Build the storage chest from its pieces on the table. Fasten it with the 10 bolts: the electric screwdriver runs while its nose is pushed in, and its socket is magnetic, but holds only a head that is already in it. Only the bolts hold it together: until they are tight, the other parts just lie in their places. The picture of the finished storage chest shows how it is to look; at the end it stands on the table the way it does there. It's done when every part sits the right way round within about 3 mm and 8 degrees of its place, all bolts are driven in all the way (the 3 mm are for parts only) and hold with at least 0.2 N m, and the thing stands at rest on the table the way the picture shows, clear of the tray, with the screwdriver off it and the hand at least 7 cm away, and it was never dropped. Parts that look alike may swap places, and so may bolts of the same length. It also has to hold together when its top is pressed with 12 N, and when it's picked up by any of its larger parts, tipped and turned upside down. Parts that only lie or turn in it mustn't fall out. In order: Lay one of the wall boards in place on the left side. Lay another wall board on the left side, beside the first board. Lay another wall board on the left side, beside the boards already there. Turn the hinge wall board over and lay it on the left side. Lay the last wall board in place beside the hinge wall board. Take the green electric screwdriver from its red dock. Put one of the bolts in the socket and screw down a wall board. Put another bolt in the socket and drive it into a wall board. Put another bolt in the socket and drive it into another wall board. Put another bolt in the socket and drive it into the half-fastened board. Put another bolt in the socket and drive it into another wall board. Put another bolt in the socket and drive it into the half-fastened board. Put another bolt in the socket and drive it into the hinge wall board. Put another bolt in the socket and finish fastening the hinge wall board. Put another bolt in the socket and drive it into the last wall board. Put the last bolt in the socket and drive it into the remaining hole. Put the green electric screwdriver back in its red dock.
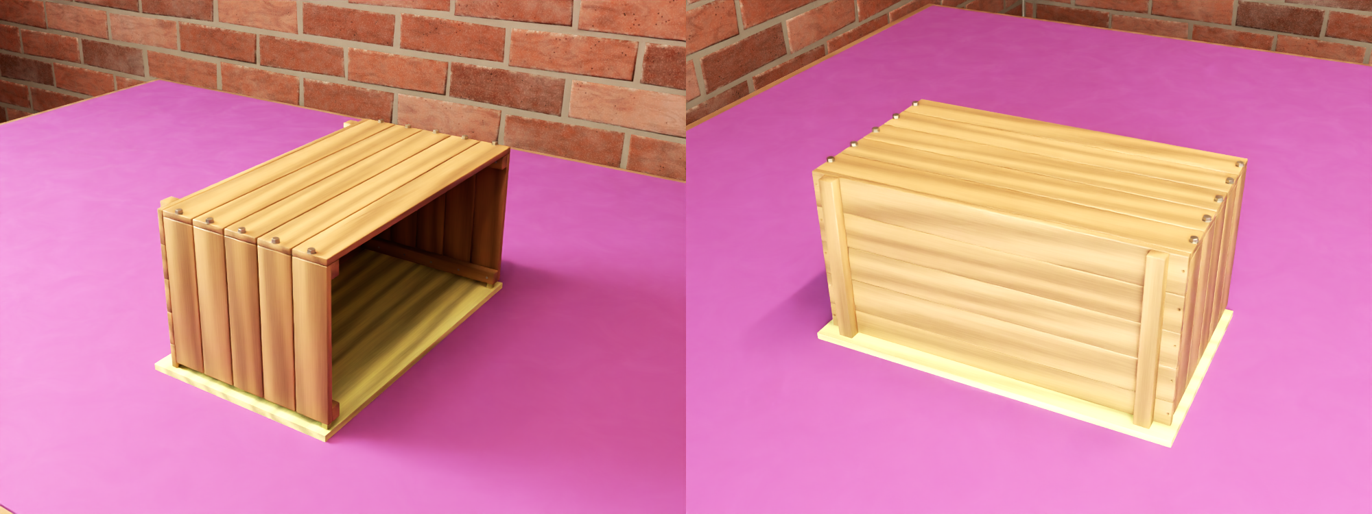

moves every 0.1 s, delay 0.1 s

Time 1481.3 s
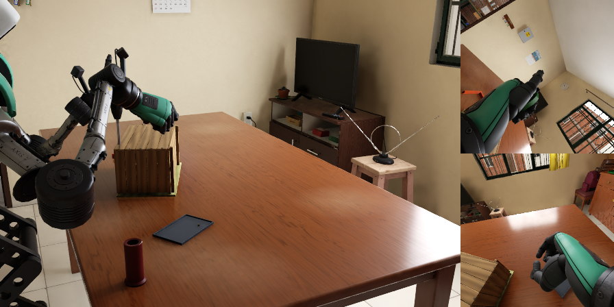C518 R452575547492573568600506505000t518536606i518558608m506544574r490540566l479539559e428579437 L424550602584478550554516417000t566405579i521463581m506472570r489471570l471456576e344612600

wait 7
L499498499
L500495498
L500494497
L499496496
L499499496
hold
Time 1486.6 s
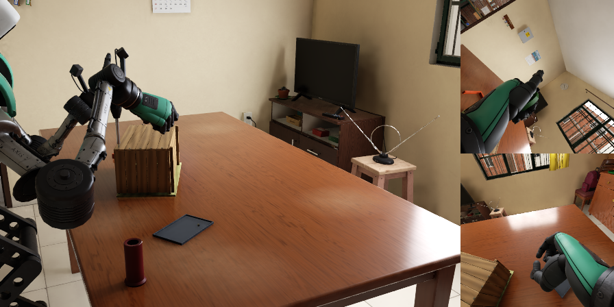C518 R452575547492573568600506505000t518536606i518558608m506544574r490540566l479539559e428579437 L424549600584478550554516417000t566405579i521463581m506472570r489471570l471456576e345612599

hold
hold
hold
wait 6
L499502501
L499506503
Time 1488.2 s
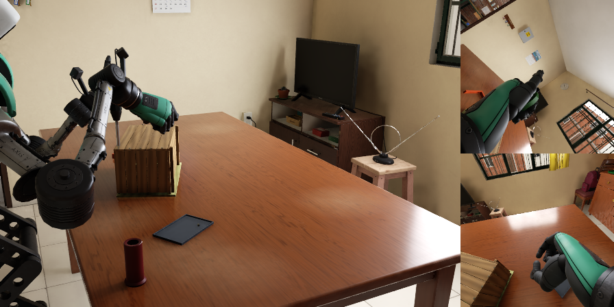C518 R452575547492573568600506505000t518536606i518558608m506544574r490540566l479539559e428579437 L424551600584478550554516417000t566405579i521463581m506472570r489471570l471456576e343613599

L500503499
hold
L500500499499500501500
hold
hold
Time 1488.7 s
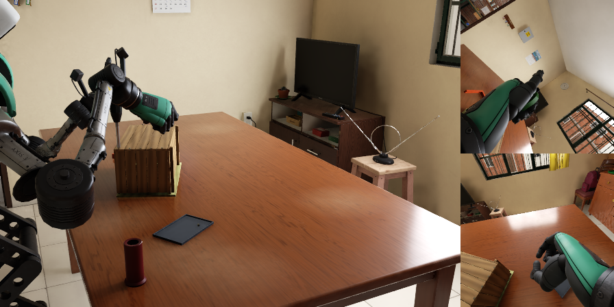C518 R452575547492573568600506505000t518536606i518558608m506544574r490540566l479539559e428579437 L424552600584478550554516417000t566405579i521463581m506472570r489471570l471456576e343613599

hold
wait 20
R501503499499500500500 L499500499
R504511498497500500500 L499501499
R509521497495500499500 L499503499
R514532497492499498500 L500505500
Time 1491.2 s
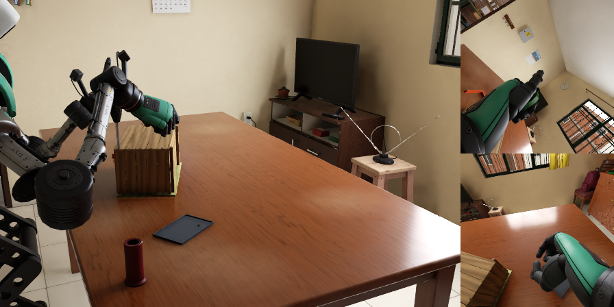C518 R453578546492574566600506505000t518536606i518558608m506544574r490540566l479539559e427579436 L424552600584478550554516417000t566405579i521463581m506472570r489471570l471456576e343613599

R517541496489499498500 L500506500
R518547494487499498500 L500506500
R518548493486499498500e498503500
R519548493486499498500 L500505500
R520547494487499497500
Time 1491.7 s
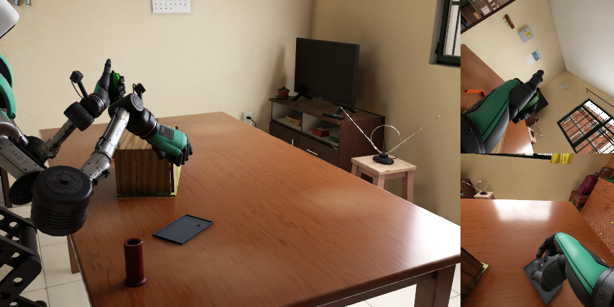C518 R462601543493587549600504506000t518536606i518558608m506544574r490540566l479539559e426581436 L424553600584478550554516417000t567405579i521463581m506472570r490471570l471456576e342613599

R519547495487498497500
R518545495487498497500
R518543495486499497500
R517542496487499498500e503507513
R516542497489499498500
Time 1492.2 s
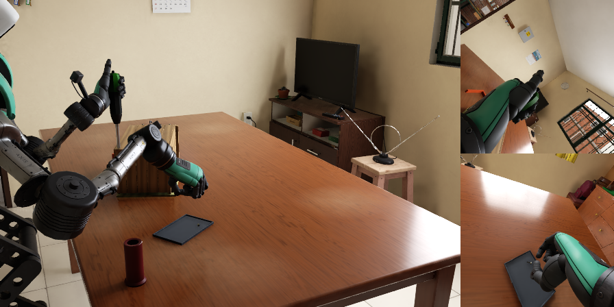C518 R472625539496596527600501508000t518536606i518558608m506544574r490540566l479539559e425586441 L424553600584479550554516417000t567405579i521463581m506472570r490471570l471456576e342613599

R512537498492500498500
R506528499 L500504500
R502517500499500499500 L500504500
R500507500 L500504500
hold
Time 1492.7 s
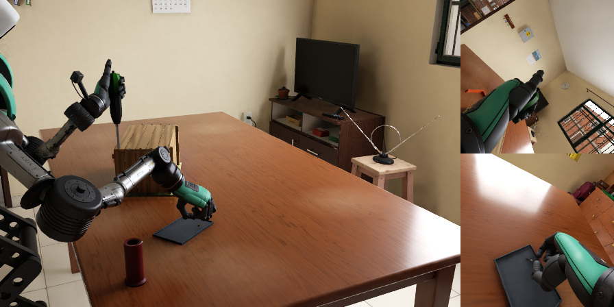C518 R476640538498598517600500509000t518536606i518558608m506544574r490540566l479539559e425589445 L424554600584479550554516417000t567405579i521463581m506472570r490471570l471456576e342613599

hold
hold
L500505499
hold
L500505500
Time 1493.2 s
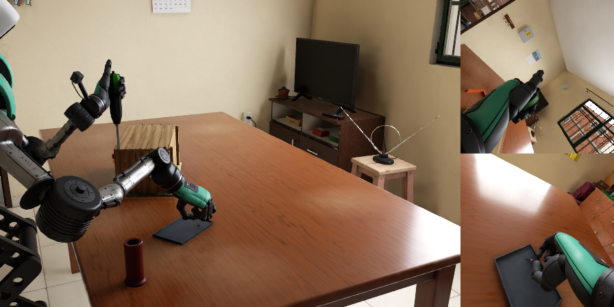C518 R476640538498598518600500509000t518536606i518558608m506544574r490540566l479539559e425589445 L424554600584478550554516417000t567405579i521463581m506472570r490471570l471456576e342613599

hold
hold
hold
hold
L500505500
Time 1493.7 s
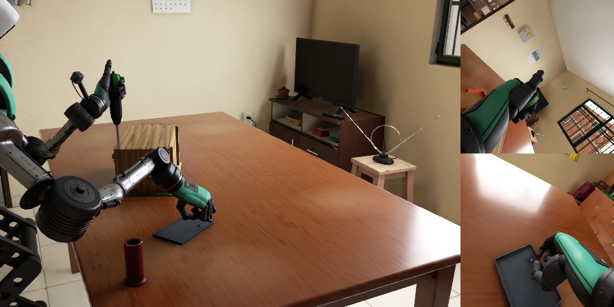C518 R476640538498598518600500509000t518536606i518558608m506544574r490540566l479539559e425589445 L424554600584479550554516417000t567405579i521463581m506472570r490471570l471456576e342613599

hold
hold
L500505500
hold
L500506499
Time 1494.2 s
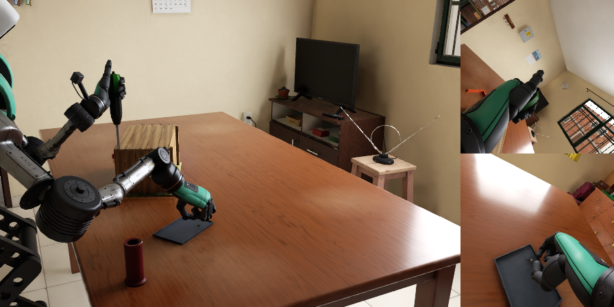C518 R476640538498598518600500509000t518536606i518558608m506544574r490540566l479539559e425589445 L424554600584479550554516417000t567405579i521463581m506472570r490471570l471456576e342613599

hold
hold
L500505500
hold
L499505500
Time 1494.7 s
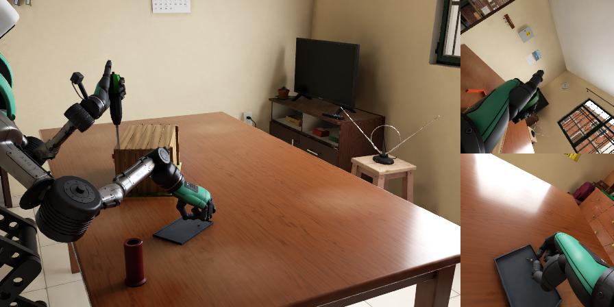C518 R476640538498598518600500509000t518536606i518558608m506544574r490540566l479539559e425589445 L424554600584479550554516417000t567405579i521463581m506472570r490471570l471456576e341613599

hold
hold
L500505500
hold
hold
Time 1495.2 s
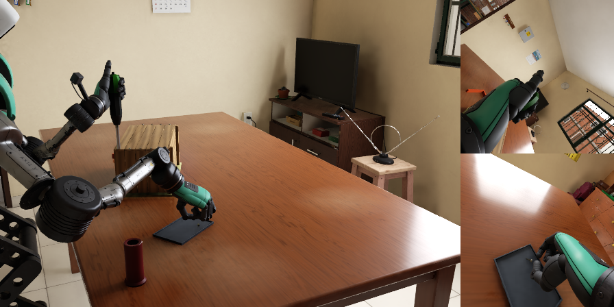C518 R476640538498598518600500509000t518536606i518558608m506544574r490540566l479539559e425589445 L424554600584478550554516417000t567405579i521463581m506472570r490471570l471456576e341613599

hold
hold
hold
hold
hold
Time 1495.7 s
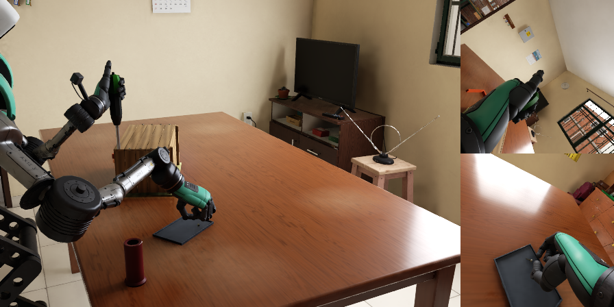C518 R476640538498598518600500509000t518536606i518558608m506544574r490540566l479539559e425589445 L424554600584478550554516417000t567405579i521463581m506472570r490471571l471456576e341613599

hold
hold
hold
hold
L500502500
L500500500
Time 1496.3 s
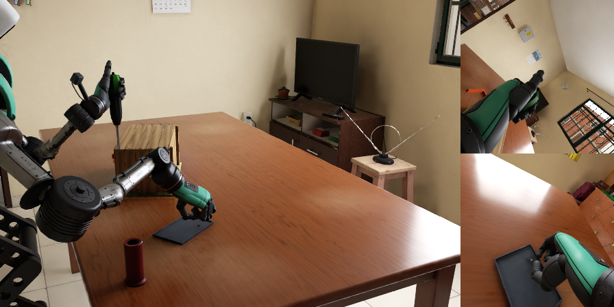C518 R476640538498598518600500509000t518536606i518558608m506544574r490540566l479539559e425589445 L424555600584479550554516417000t567406579i521463582m506472570r490471571l471456576e341613599

L500498500
hold
L500500500
hold
hold
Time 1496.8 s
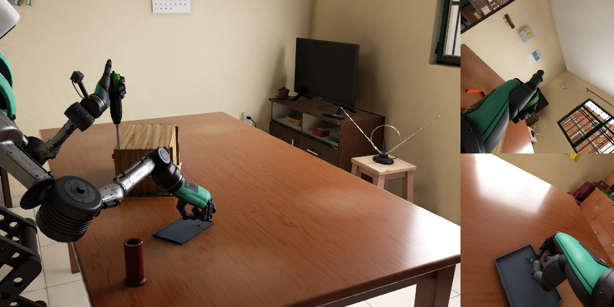C518 R476640538498598518600500509000t518536606i518558608m506544574r490540566l479539559e425589445 L424554600584479550554516417000t567406579i521463581m506472570r490471571l471456576e342613599

hold
hold
hold
hold
hold
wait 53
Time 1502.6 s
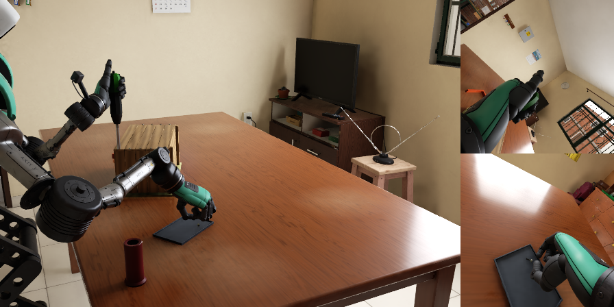C518 R476640538498598518600500509000t518536606i518558608m506544574r490540566l479539559e425589445 L424554600584479550554516417000t567406579i521463581m506472570r490471571l471456576e342613599

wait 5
R500501502 L499500500500497500500
R501503505 L499500501500493500500e504505485
R501505507500499500500 L499500501500493500500
R501506507 L499500500499496500500
R500507506 L499499500499500500500
R499506506500499499500 L500499499499503500500
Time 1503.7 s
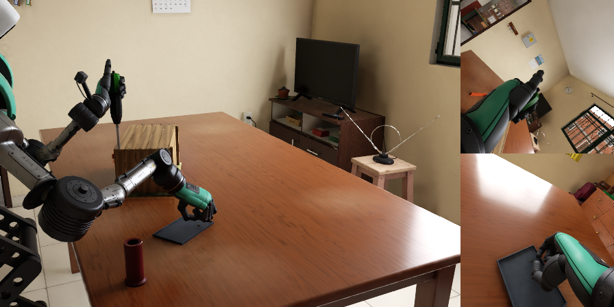C518 R477642540498598518600500510000t518536606i518558608m506544574r490540566l479539559e425590448 L424553601580478556560516421000t567406579i521463581m506472570r490471570l471456576e344614594

R499505503 L500498499500504500500
R500504502 L499498499
R500504501 L498496500
R499504500 L499495500
R499504499 L499494500
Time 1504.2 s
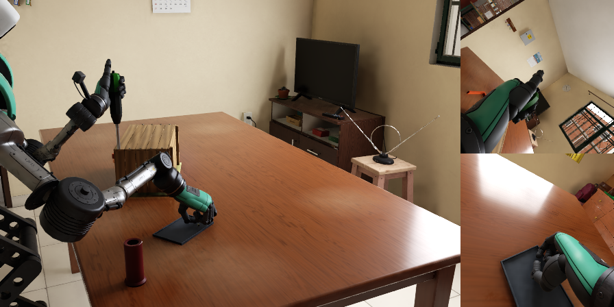C518 R477645542499598517599499511000t518536606i518558608m506544574r490540566l479539559e425592449 L424553600582478553556516419000t567405579i521463581m506472570r489471570l471456576e342614596

R500503499 L500495499499500501500
R500502499 L500496500
L500498500
hold
hold
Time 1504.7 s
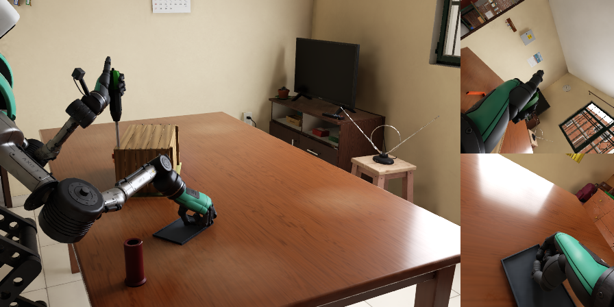C518 R477646542499598518599499511000t518536606i518558608m506544574r490540566l479539559e425592449 L424552600582478553557516419000t567405579i521463581m506472570r489471570l471456576e343614595

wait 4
Rt500503500i500496500
Rt500504500
Ri501495500
Rt500503500i501496500
Rt500503500
Rt500499500i500499500
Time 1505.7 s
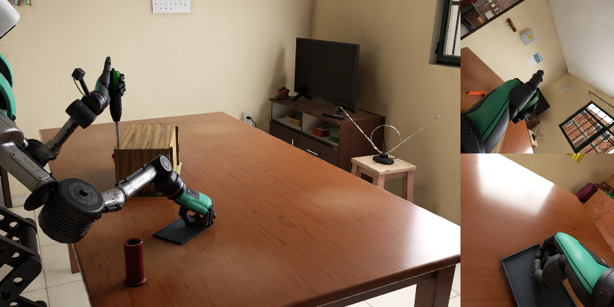C518 R477646542499598517599499511000t518540606i519553608m506544574r490540566l479539559e425592449 L424552600582478553557516419000t567405579i521463581m506472570r489471570l471456576e343614595

Rt500501498i500498498m500500499r500500499l500500499
Rt500502498i500497498m500500497r500500497l500500497
Rt500504498i500496498
Ri501496498m500500497r500500497
R500500500m500500497r500500497l501501498
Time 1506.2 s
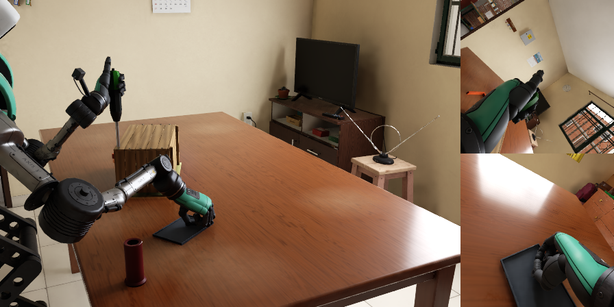C518 R477646542499598517599499511000t517540606i519553608m506544572r490540564l478539557e425592449 L424552600582478553557516419000t567405579i521463581m506472570r489471570l471456576e343614595

Rt501504498m500500497l501501498
Rm500500497r500500497l501501498
Rm500500497r500500497l500500498
Rm500500497l500500498
Rm500500497r500501497l500500498
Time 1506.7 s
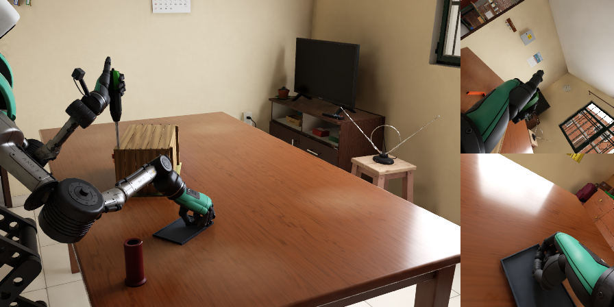C518 R477646542499598518599499511000t518540606i520553608m506544567r490540560l479540554e425592449 L424552600582478553557516419000t567405579i521463581m506472570r489471570l471456576e343614595

Rm500500497l500501498
Rm500501498
Rr500501499
Rm500501499l500501499
Rr499502499
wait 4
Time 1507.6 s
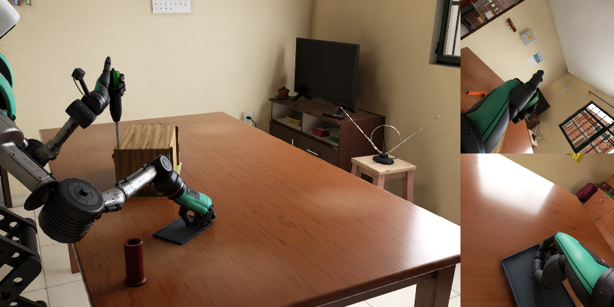C518 R477646542499598518599499511000t518540606i520553608m506545563r490543556l478542551e425592449 L424552600582478553557516419000t567405579i521463581m506472570r489471570l471456576e343614595

hold
hold
hold
hold
hold
hold
hold
hold
hold
hold
hold
hold
hold
hold
Rt501504498
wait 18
Rt502504498
hold
hold
L500495500
R500499500 L501490499
R499492500 L503483499500502500500
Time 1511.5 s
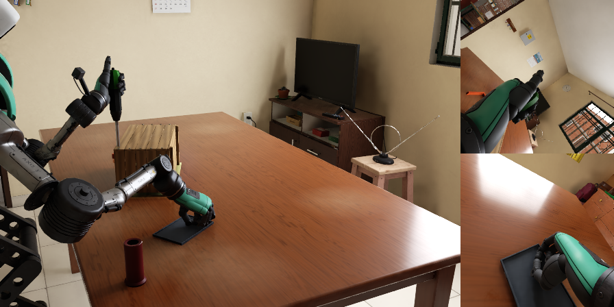C518 R477646542499598517599499511000t519540606i520552608m506545563r490543556l478542551e425592449 L424551600582478553557516419000t567405579i521463581m506472570r489471570l471456576e343614595

R499484501e505493498 L504480498500504500500
R499476501498497496500 L506482496499508501500
R499472502496493493500 L507488495499511501500
R498473503494490490500 L508492494500513500500
R498478503493489488500t500504498 L508495495500514500500
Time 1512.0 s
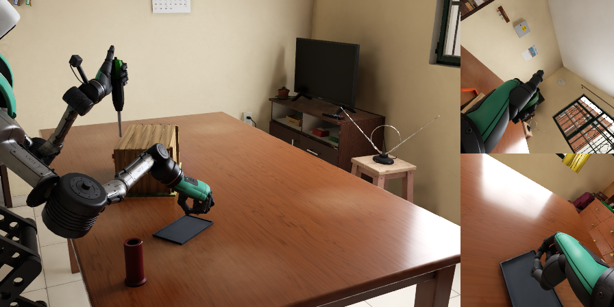C518 R477636542504599514598493517000t519540606i520552608m506545563r490543556l478542551e427589448 L428543598588478543546515413000t567405579i521463581m506472570r489471570l471456576e347613595

R498482503492488487500 L509496495500514501500
R499483503492488487500 L509496495500513501500
R498482503493487487500 L510496494499513501500
R497482502493487487500 L511496495499513501500
R497482502493488487500 L510496495500514501500
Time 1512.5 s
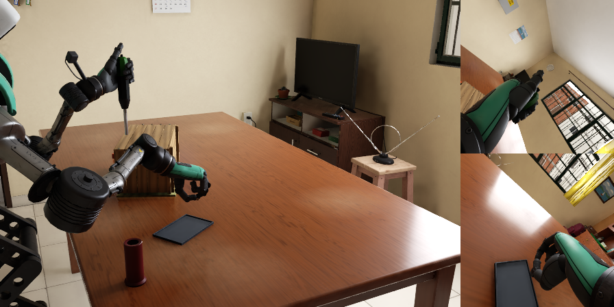C518 R477627544525597504588475540000t519540606i520552608m506545563r490543556l478542551e428586447 L433541595595479521524515404000t567405579i521463581m506472570r489471570l471456576e344613599

R496482502493488487500 L509497496500514500500e492496515
R497482502493488487500 L510497496500513500500
R497482502493488487500 L511496496500513501500
R498482501493488487500e503489493 L512497495500513501500
R498483501493487487500 L511499494500513501500
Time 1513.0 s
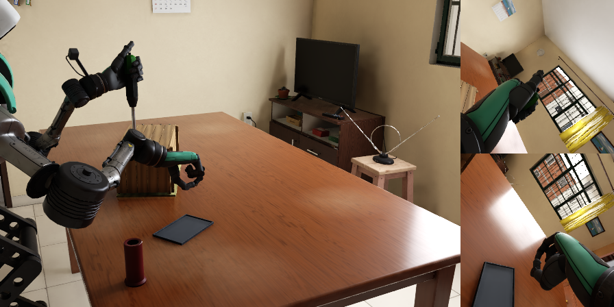C518 R476617545547588500570463561000t519540606i520552608m506545563r490543556l478542551e429582444 L439540592598478497500514401000t567405579i521463581m506472570r489471570l471456576e341611604

R499482502493487487500 L511499495500513501500
R499483502492488487500 L512499495500514501500e494491516
R498483502493488487500 L512498496500514501500
R498483502493488487500 L512498496500513501500
R498484502493488487500 L513498496500513501500
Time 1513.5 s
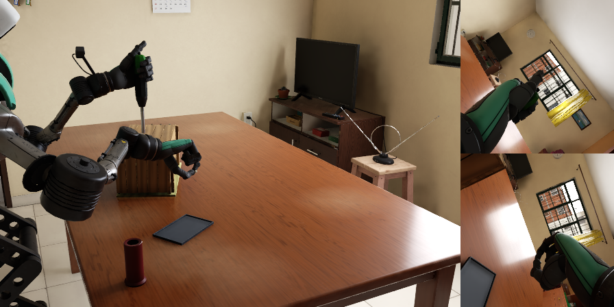C518 R476608546566575502544459580000t519540606i520552608m506545563r490543556l478542551e430577440 L446540588594478474477514404000t567405579i521463581m506472570r489471570l471456576e339607610

R498485502493488487500 L513499495501513501500e499489516
R498485502493487487500 L513499494501513501500
R498484502493487487500 L513499494500513501500
R498486502493488487500 L512498494500514500500e501487515
R498487503493488487500 L512499495500514500500
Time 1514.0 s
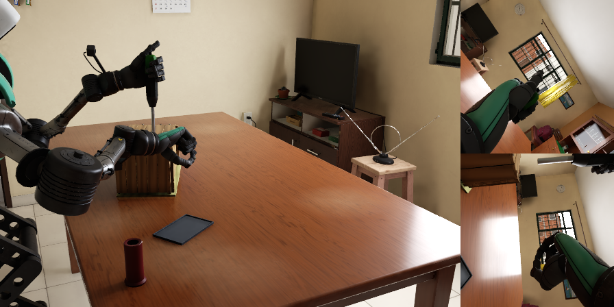C518 R476599547581558509516463592000t519540606i520552608m506545563r490543556l478542551e430572436 L452540585585478453455514412000t566405579i521463581m506472570r489471570l471456576e339603616

R498489504493488487500 L512501496501513501500
R499490506493488487500 L512501496501513501500
R499494508493487487500 L512500496501513501500
R498498510492487487500 L512499496500513501500
R497500511492488487500t499504498e503495502 L512500496500513501500
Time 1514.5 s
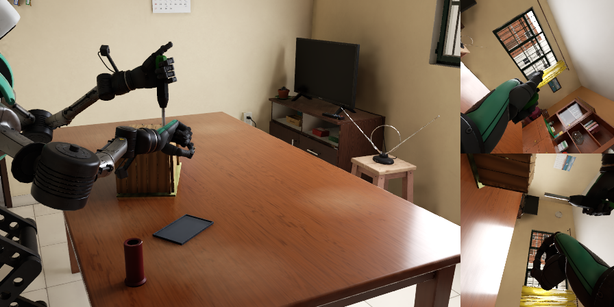C518 R475594551589539522487475596000t519540606i520552608m506545563r490543556l478542551e430569433 L458540581572478434435514425000t566405579i521463581m506472570r489471570l471456576e340596623

R497500512493488487500 L511501496501513501500
R498501512493487487500 L509503496501513500500
R499501511493488487500t500504498 L507504497501513500500
R499500510494489489500 L506503498501511501500
R498499508495491491500 L504501499501508501500
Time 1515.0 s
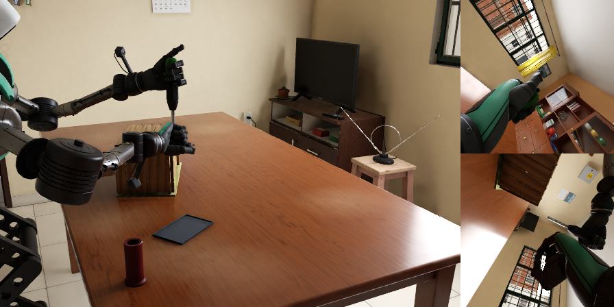C518 R474594558590522537463494593000t518540606i520552608m506545563r490543556l478542551e431567434 L463542579554477419419514442000t566405579i521463581m506472570r489471570l471456576e343587629

R498500504497495495500
R499500501499498498500
hold
L499499499502500500500
hold
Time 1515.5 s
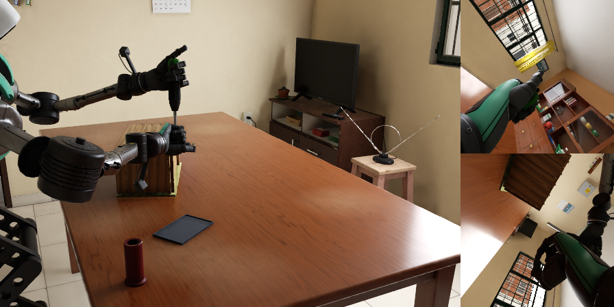C518 R474594560589517542457500590000t518540606i520552608m506545563r490543556l478542551e432567435 L464542578550477416417513446000t566405579i521463581m506472570r489471570l471456576e344583632

L500499500
hold
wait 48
Rt501504498
hold
hold
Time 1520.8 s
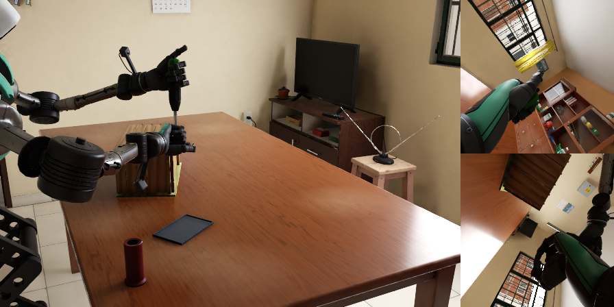C518 R474594559589518542457500590000t518540606i520552608m506545563r490543556l478542551e432567435 L464542578550478416417514447000t566405579i521463581m506472570r489471570l471456576e344582632

hold
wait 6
L501497498501499500500
R499499500499500499500 L505494492501495500500
R500499499497500498500 L510490485501490500500e517518482
R500499499496500498500 L515488477501485500500e527526470
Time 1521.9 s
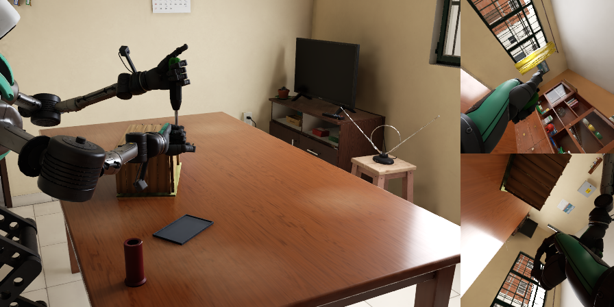C518 R474594560589517542457501590000t518540606i520552608m506545563r490543556l478542551e432566435 L465541577554478419419514443000t566405579i521463581m506472570r489471570l471456576e345584630

R500500499496500499500 L517485473501481500500e534528460
R499500499496500499500 L518484471501480500500e538525454
R499500499497500499500 L518483472501480500500e539518450
R499499499 L519484472500479500500e539512447
L519485471500479500500
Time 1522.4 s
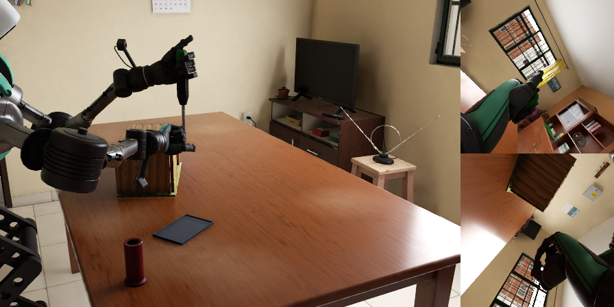C518 R474594559589518541457508590000t518540606i520552608m506545563r490543556l478542551e433563436 L475534565577479439441515420000t566405579i521463581m506472570r489471570l471456576e362596610

L518486470500479500500e535498446
L516492472501482500500
L511504480501487500500e514497470
L506516490500492500500e504500489
L502517497e499500503
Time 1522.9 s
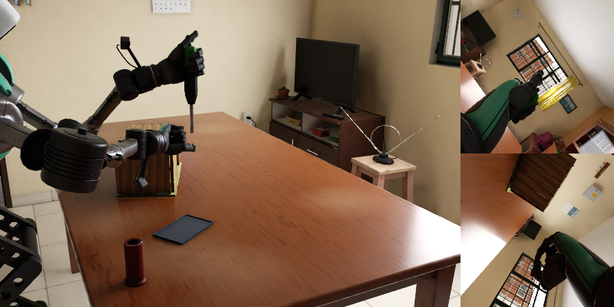C518 R474594559589518541457508590000t518540606i520552608m506545563r490543556l478542551e433563436 L484532553591478464467516407000t566405579i521463581m506472570r489471570l471456576e376596587

L501512499
L500505500e499499505
hold
hold
hold
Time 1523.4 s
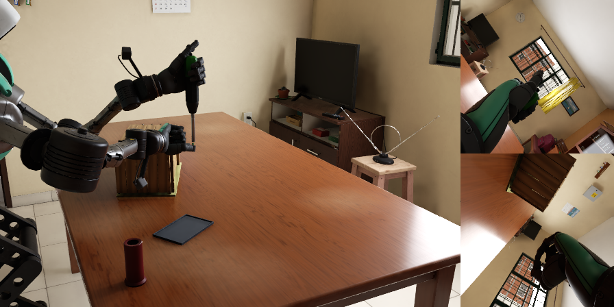C518 R474594559589518541457508590000t518540606i520552608m506545563r490543556l478542551e433563436 L485537553591478466469516406000t566405579i521463581m506472570r489471570l471456576e376597588

hold
hold
hold
hold
hold
hold
hold
hold
hold
hold
hold
hold
L500499499500500501500
hold
hold
hold
hold
hold
hold
hold
L499499500
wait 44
L499500500501498501500
L498501500
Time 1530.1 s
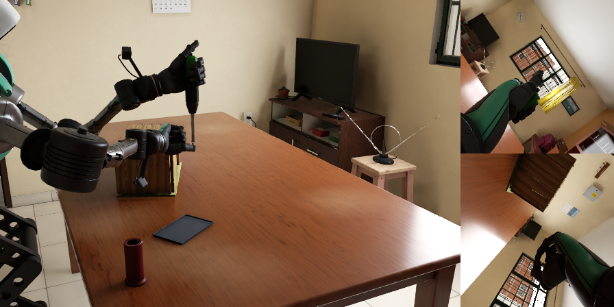C518 R474594559589518541457508590000t518540606i520552608m506545563r490543556l478542551e433563436 L485537553591478466469515406000t566405579i521463581m506472570r489471570l471456576e376597588

L498500499500498501500
L499499499500499500500
hold
hold
hold
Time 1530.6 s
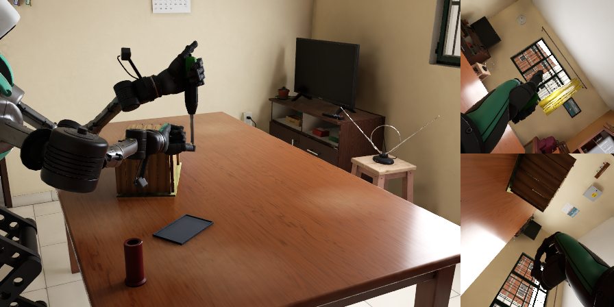C518 R474594559589518541457508590000t518540606i520552608m506545563r490543556l478542551e433563436 L484537553592478468471516405000t566405579i521463581m506472570r489471570l471456576e376597587

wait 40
L500500500
L500502500
L500502501500499501500
L500500502500496501500
Rt500505498 L500499502500495501500e504497497
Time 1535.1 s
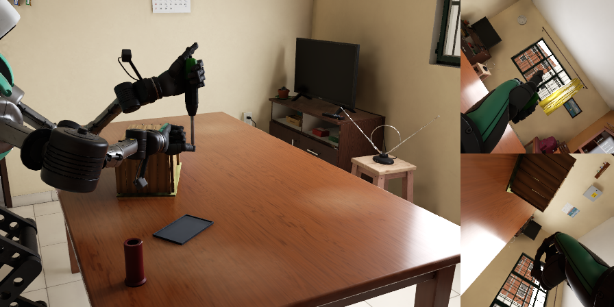C518 R474594559589518541457508590000t518540606i520552608m506545563r490543556l478542551e433563436 L484539553593478469472515405000t566405579i521463581m506472570r489471570l471456576e376597587

L500498500501494501500e505495500
L499498499501497501500e504494504
L498499498501501501500e501495509
L497499497500506501500
L498499497500510501500e496499515
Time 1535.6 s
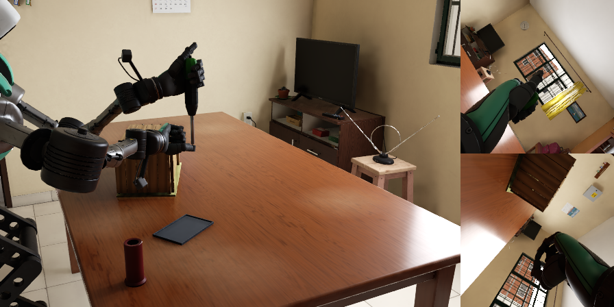C518 R474594559589518541457508590000t518540606i520553608m506545563r490543556l478542551e433563436 L484538553594478473476516404000t566405579i521463581m506472570r489471570l471456576e377595587

L499499498500511501500
L500499499500509501500i500501497
L499499500500503501500
L499499500501498501500
L499500500501495501500
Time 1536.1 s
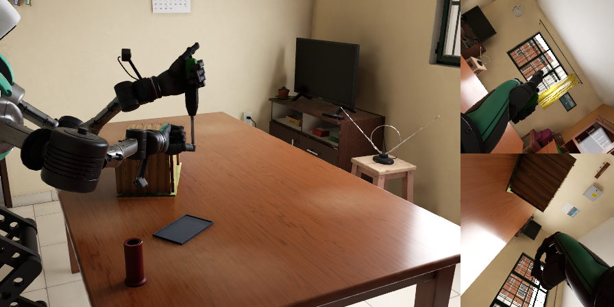C518 R474594559589518541457508590000t518540606i520553608m506545563r490543556l478542551e433563436 L484539552590478462465515408000t566405579i521464581m505472569r489471570l471456576e375595593

L500500500500494501500
L500500500500495501500
L500500501
L500499501
L500496500
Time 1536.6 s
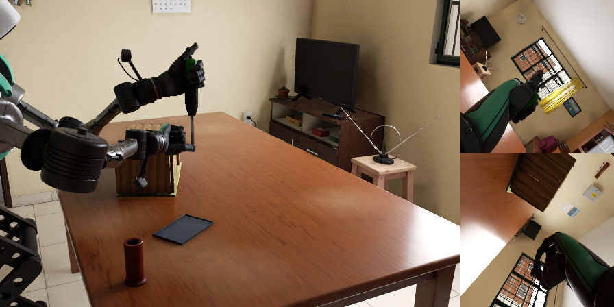C518 R474594559589518541457508590000t518540606i520553608m506545563r490543556l478542551e433563436 L484539553592478468471516406000t566405579i521464581m506472569r489471570l471456576e376595590

hold
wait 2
R499500500
hold
hold
L499498500
